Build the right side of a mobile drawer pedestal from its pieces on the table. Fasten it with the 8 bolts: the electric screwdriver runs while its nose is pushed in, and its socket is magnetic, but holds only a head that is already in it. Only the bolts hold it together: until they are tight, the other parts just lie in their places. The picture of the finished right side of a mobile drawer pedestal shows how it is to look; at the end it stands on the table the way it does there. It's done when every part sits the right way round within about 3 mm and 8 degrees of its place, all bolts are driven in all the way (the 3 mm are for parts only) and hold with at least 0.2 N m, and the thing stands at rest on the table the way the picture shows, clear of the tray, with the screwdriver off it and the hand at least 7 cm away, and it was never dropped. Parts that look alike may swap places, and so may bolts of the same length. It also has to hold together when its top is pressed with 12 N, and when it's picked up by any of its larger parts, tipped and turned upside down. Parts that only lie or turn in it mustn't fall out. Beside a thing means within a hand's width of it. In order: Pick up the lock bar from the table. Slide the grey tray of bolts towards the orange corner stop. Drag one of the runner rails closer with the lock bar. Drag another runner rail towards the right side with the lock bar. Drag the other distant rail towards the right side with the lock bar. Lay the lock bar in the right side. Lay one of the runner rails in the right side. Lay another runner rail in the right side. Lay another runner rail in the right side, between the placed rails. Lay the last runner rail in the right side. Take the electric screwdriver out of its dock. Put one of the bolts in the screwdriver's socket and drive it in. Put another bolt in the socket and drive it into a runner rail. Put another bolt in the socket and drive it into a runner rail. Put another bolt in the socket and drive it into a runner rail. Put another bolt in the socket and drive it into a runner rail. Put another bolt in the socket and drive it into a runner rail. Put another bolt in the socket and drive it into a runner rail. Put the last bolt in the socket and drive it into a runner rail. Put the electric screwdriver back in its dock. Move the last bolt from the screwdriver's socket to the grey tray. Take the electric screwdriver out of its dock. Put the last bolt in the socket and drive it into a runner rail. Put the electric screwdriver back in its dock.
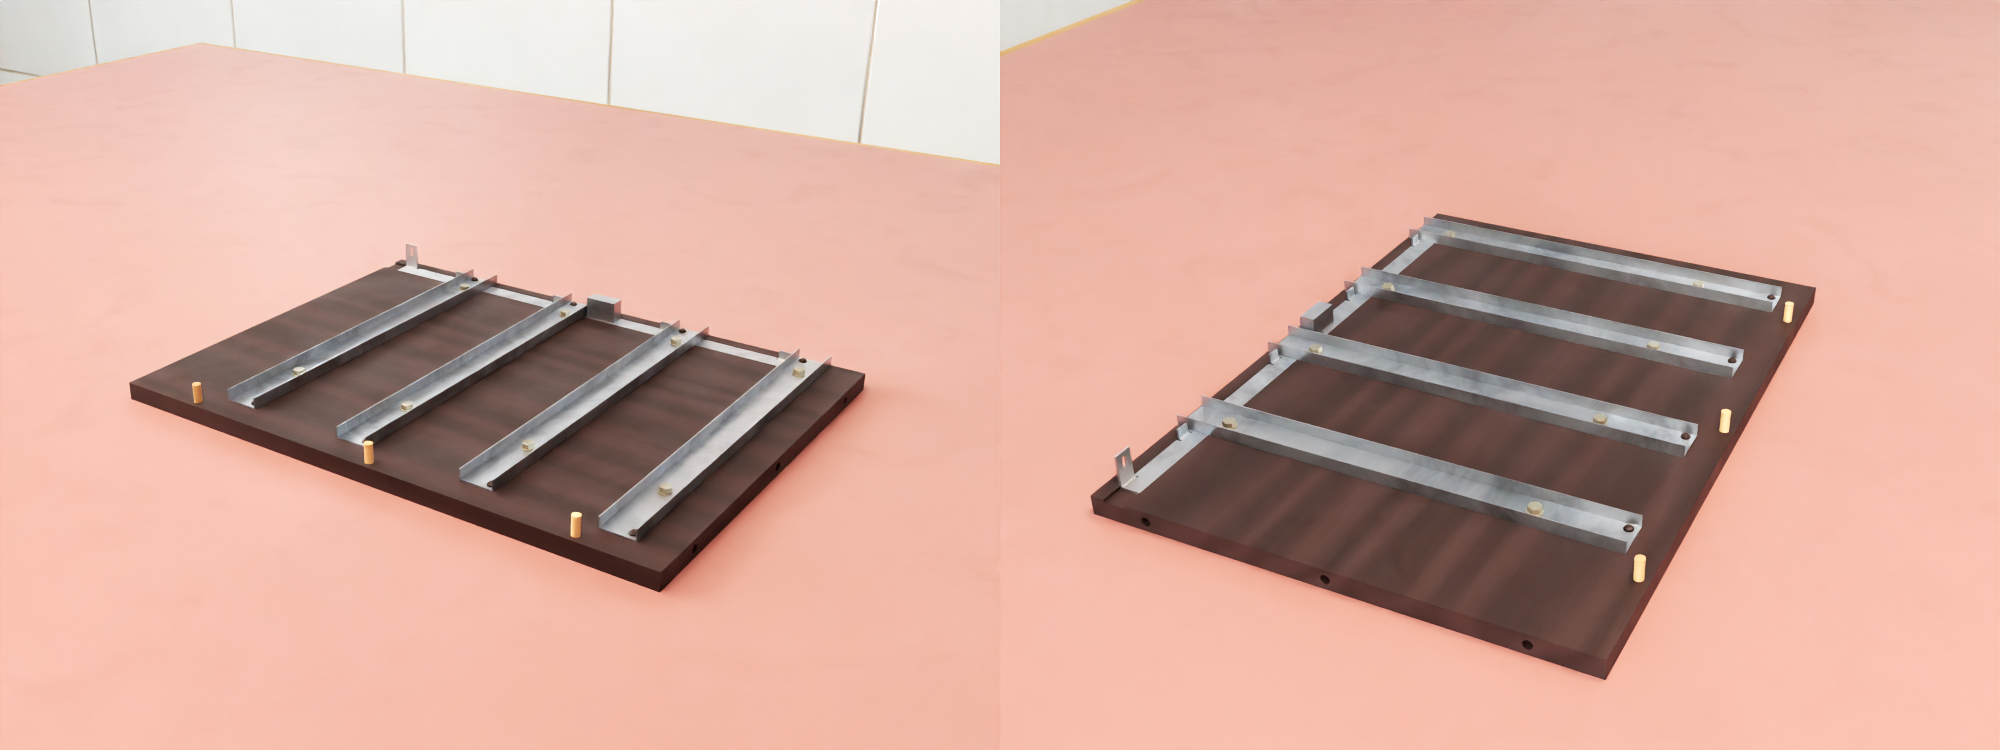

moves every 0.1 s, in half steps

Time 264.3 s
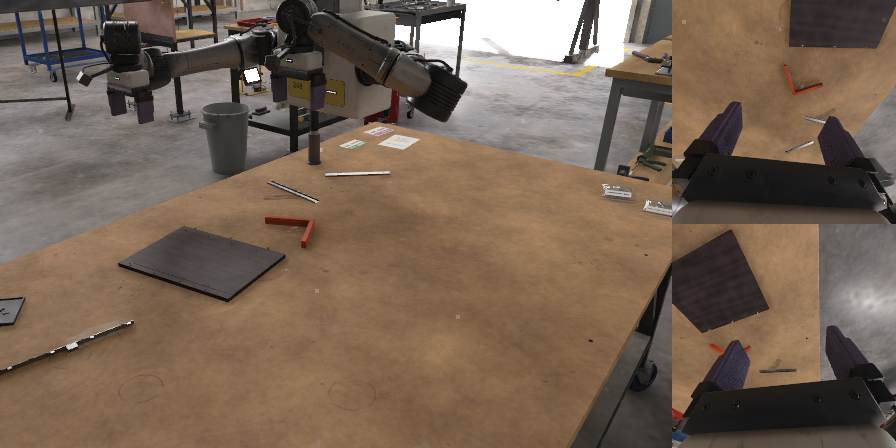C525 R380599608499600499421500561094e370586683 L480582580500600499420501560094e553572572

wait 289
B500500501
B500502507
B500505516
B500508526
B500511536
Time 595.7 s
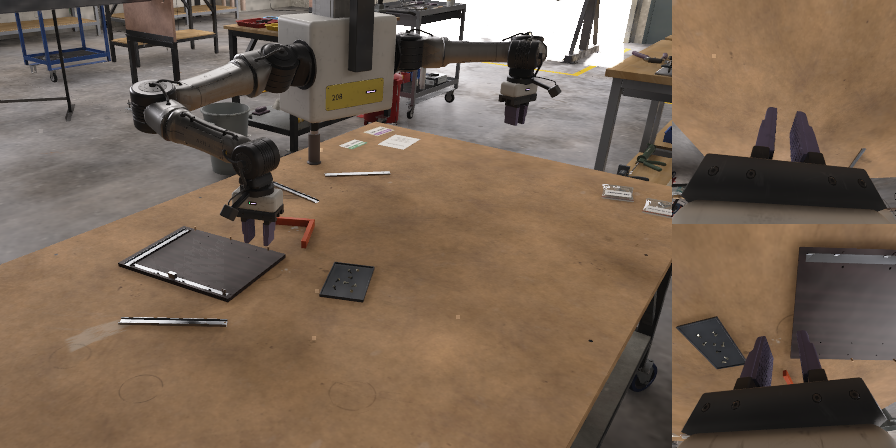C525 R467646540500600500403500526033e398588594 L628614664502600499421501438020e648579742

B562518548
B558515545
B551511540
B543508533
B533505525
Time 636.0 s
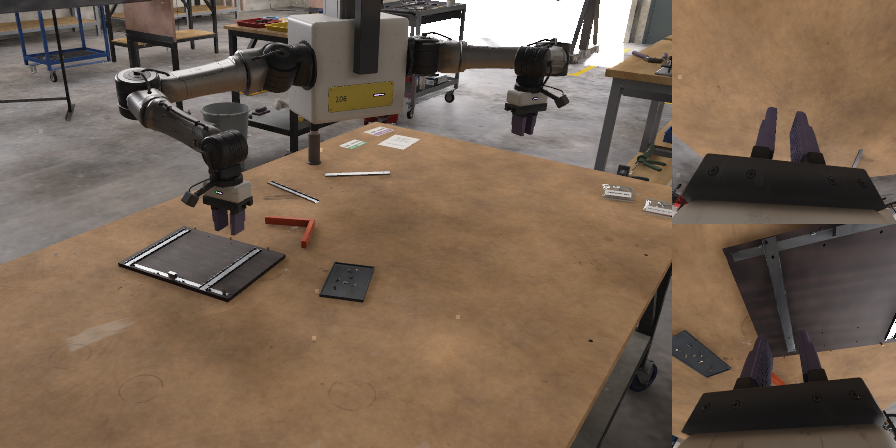C525 R443646556500600500412500547033e385585611 L623614640501600499412501453020e658579713

hold
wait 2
B499499500
B494497502
B486494504
B478490506
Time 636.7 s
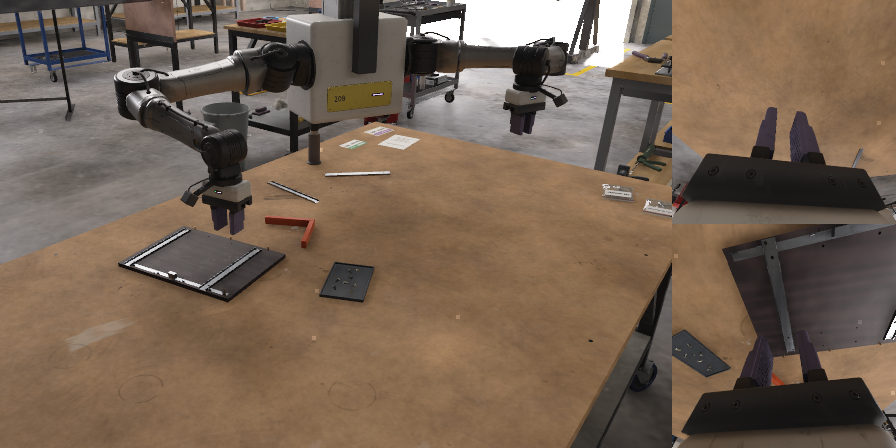C525 R442646557500600500411500546033e383585612 L622614642501600499412501453020e656579716

B471486508
B464483510
B457480512
B450478513
B445477515
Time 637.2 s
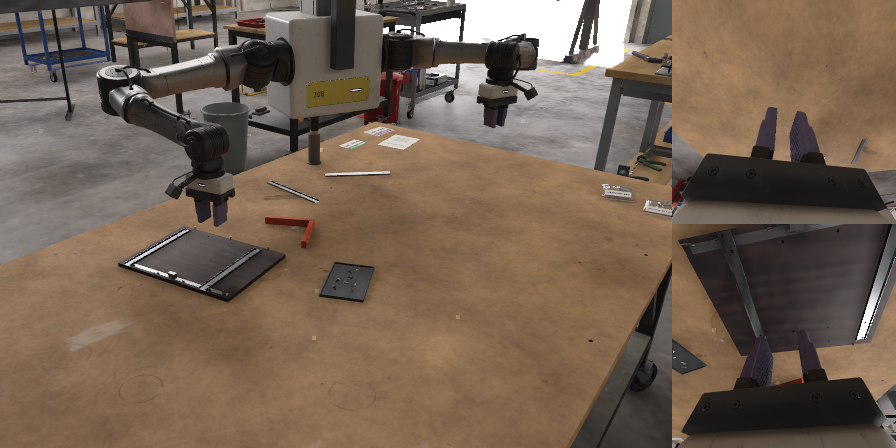C525 R430646568500600500410500543033e369585621 L607614660501600499414501450020e638579734

B440475516
B437474517
B433473518
B431473519
B430475519
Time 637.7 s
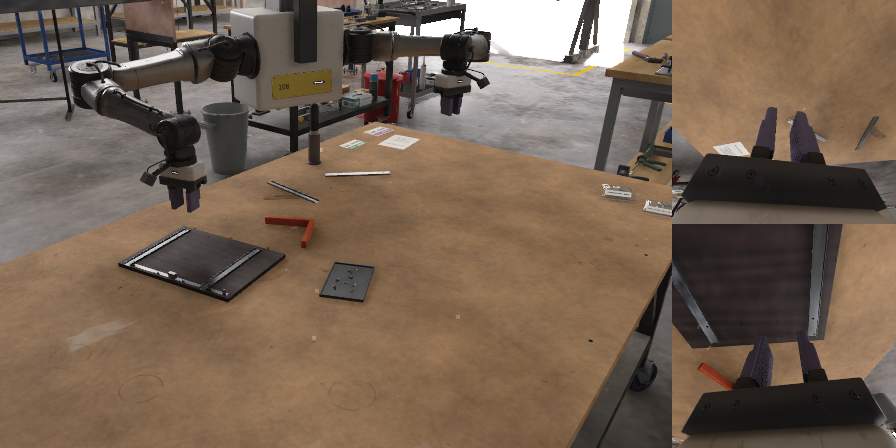C525 R410646586500600500407500537033e347585635 L581614689501600499417501444020e608579765

B430476518
B432477518
B434478517
B436480517
B440483516
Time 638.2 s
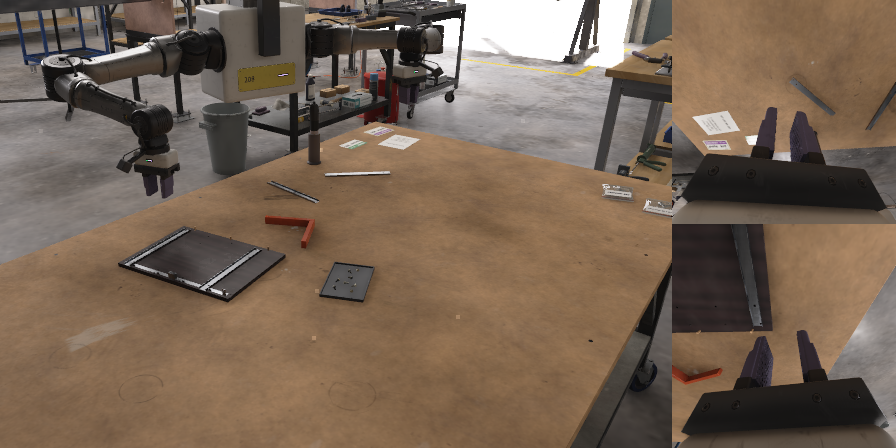C525 R390646606500600500405500531033e324585650 L554614719501600499421500439020e576579797

B446485514
B452487513
B458489511
B465491509
B472493507
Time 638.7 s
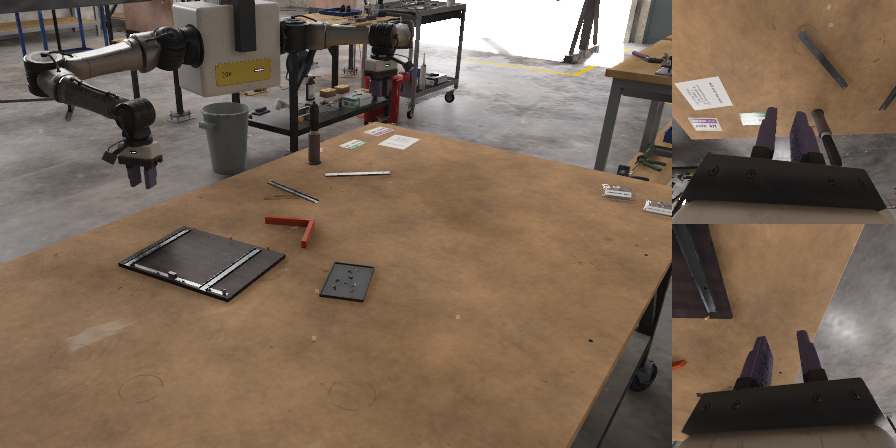C525 R377646619500600500404500527033e309585661 L536614740501600499424501436020e555579818

B480496505
B489498503
hold
hold
hold
